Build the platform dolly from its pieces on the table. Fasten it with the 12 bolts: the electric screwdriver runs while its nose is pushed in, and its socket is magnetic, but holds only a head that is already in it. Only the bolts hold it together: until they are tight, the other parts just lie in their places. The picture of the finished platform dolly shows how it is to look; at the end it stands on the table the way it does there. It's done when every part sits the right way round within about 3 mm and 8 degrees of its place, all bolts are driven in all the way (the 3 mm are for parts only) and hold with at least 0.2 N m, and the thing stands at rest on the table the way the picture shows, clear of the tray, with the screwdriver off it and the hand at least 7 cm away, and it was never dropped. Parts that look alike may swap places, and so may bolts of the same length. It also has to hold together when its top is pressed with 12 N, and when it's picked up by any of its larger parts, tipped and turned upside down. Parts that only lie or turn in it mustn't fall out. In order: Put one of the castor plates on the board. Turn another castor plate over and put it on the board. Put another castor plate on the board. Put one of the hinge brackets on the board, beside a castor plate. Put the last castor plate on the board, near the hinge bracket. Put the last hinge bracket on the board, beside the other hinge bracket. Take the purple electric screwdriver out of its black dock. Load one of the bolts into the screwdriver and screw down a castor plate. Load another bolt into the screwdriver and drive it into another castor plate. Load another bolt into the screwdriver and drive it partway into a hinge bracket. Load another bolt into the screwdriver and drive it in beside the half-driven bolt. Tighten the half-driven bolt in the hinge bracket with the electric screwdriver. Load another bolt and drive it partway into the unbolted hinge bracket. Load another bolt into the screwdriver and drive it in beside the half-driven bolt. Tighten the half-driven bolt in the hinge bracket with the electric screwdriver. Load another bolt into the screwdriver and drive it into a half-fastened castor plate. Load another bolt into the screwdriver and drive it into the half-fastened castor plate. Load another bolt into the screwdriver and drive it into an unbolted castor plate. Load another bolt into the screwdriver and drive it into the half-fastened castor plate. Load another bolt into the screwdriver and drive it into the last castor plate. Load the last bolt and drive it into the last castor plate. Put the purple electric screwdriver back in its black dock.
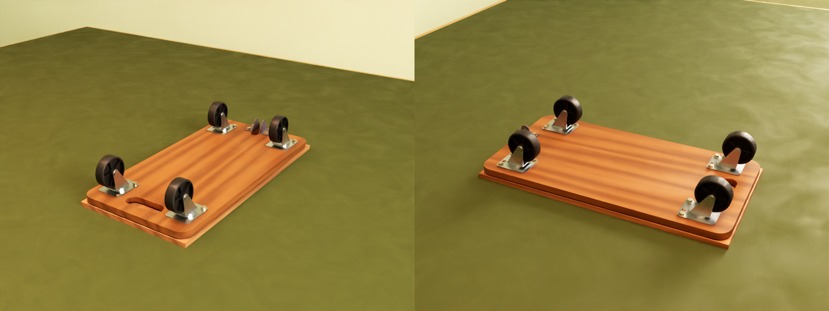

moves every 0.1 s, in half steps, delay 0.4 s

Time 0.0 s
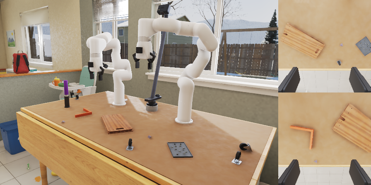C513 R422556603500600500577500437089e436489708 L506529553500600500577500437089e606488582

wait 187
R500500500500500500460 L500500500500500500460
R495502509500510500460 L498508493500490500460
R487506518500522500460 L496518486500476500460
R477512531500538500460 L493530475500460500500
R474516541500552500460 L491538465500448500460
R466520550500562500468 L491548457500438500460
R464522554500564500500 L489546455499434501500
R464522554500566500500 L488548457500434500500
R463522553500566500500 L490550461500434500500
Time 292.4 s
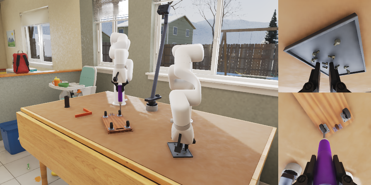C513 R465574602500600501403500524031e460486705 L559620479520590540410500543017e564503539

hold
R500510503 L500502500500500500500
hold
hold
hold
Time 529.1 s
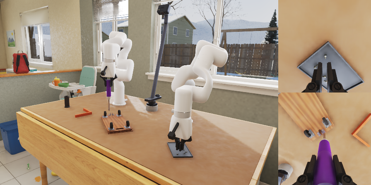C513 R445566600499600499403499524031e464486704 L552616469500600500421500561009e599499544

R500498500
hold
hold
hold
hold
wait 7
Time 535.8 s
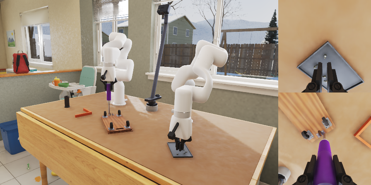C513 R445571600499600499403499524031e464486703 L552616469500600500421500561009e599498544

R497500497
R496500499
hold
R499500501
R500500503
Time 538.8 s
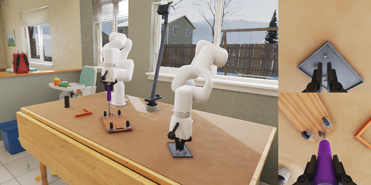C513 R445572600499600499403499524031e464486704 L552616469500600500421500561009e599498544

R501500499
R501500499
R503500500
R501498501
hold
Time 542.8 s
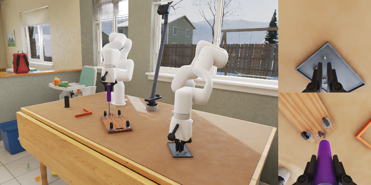C513 R445573600499600499403499524031e464486703 L552619470500600500421500561009e599500543

L500504500
L499506501
R500510503 L500506500
hold
hold
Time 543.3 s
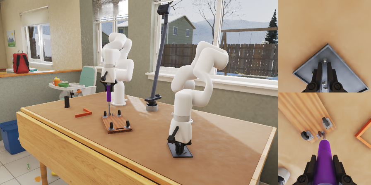C513 R445574600499600499403499524031e464486703 L552621470500600500421500561009e599500542

R502510504
hold
hold
R500510503
hold
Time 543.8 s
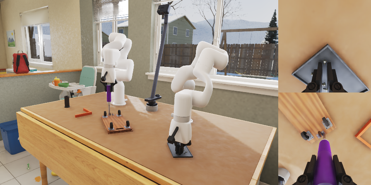C513 R445574600499600499403499524031e464486703 L552621470500600500421500561009e599501542

hold
R500510503
hold
L499500499
hold
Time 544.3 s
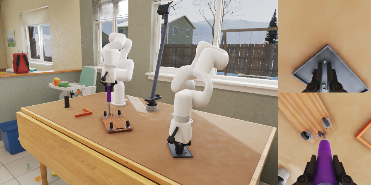C513 R445574600499600499403499524031e463486703 L552621470500600500421500561009e599501542

L499502499
L500504500
hold
hold
hold
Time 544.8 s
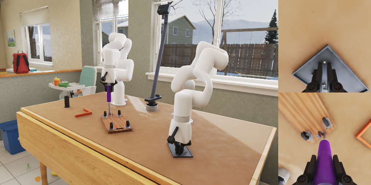C513 R445574600499600499403499524031e463486703 L551621470500600500421500561009e599501541

hold
hold
hold
hold
hold
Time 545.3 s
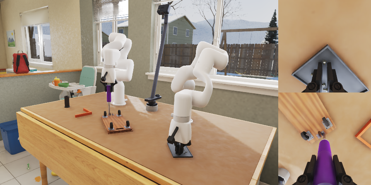C513 R445574600499600499403499524031e463486703 L551621470500600500421500561009e599501541

hold
L500504500500500500495
hold
hold
hold
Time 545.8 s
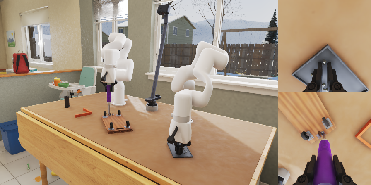C513 R445574600499600499403499524031e463486703 L551621470500600500421500561009e599501541

L503504500500500500494
hold
hold
hold
L501500501
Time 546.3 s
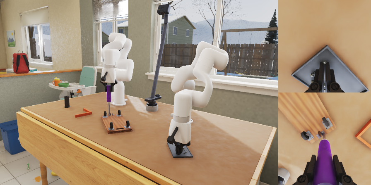C513 R445574600499600499403499524031e463486703 L551621470500600500421500561002e599501541

L501496501
L501490501
L500486500
L500488500
hold
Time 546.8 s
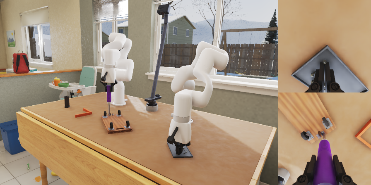C513 R445574600499600499403499524031e463486703 L551621470500600500421500561002e599501542

hold
hold
hold
hold
hold
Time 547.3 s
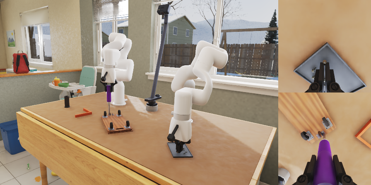C513 R445574600499600499403499524031e463486703 L551619470500600500421500561002e599499543

hold
hold
hold
hold
R494506503501500499500
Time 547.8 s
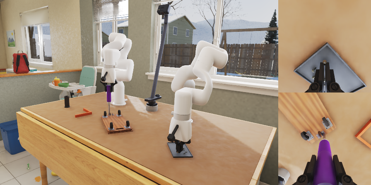C513 R445574600499600499403499524031e463486703 L551619470500600500421500561002e599499543

R486500501501500496500
R473500506499502489500
R462504512496502486500
R453508516495502482500
R451512515495500479500
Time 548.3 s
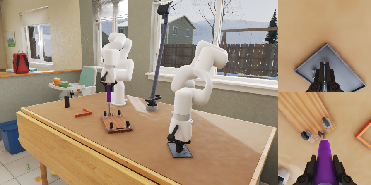C513 R445574600500600499403501524031e463486702 L551619470500600500421500561002e599499543

R450514514496500478500
R455514511496500480500
R457516512495500479500
R457518512495502479500
R458520511495502479500
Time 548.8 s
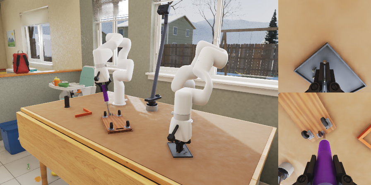C513 R434574603522597494406522524031e460485701 L551619470500600500421500561002e599499543

R462520509496500480500
R476510505496500486500
R490498502498500493500
R501482499
R503472497
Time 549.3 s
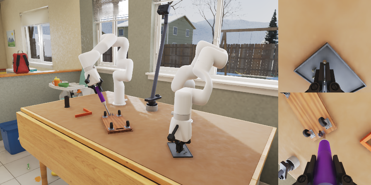C513 R423578605544589488414546522031e453484692 L551619470500600500421500561002e599499543

R512472492502500507500
R528478487504500517500
R543482485506500527500
R550478483509500532500
R557478482509500535500
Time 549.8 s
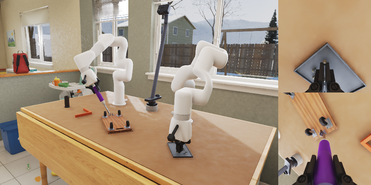C513 R422576605548587487416549522031e454484693 L551619470500600500421500561002e599499543

R561480480509500535500
R557488479509500532500
R551490476507500531500
R537494483505500524500
R529496489502498515500
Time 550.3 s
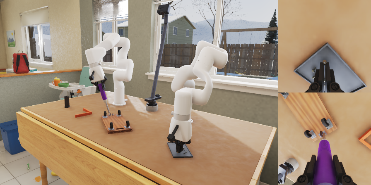C513 R435571601522597494406522524031e461485701 L551619470500600500421500561002e599500543

R515498495
hold
R499498499500502500500
hold
hold
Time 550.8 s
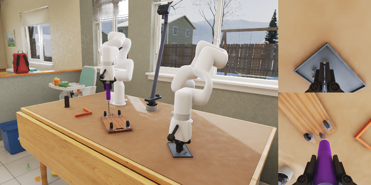C513 R445569597500600499403500524031e462485700 L551619470500600500421500561002e599499543

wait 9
R500500500
R501508501
R501514501
R501514501
R501508501
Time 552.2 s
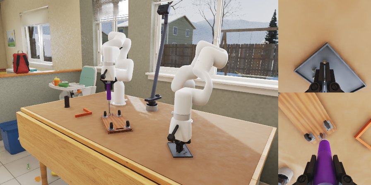C513 R446569596499600499403500525031e462485700 L551619470500600500421500561002e599499543

hold
hold
hold
hold
hold
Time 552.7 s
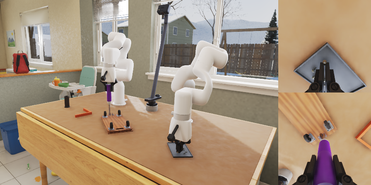C513 R446572597499600499403500525031e462485700 L551619470500600500421500561002e599499543

hold
hold
hold
hold
hold
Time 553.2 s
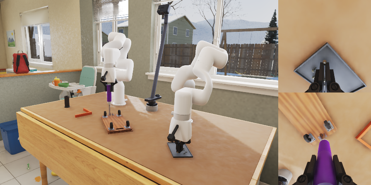C513 R446573597499600499403500525031e462485700 L551619470500600500421500561002e599499543

R500498500
R499504501
R499508501
R500512503
R500514503
hold
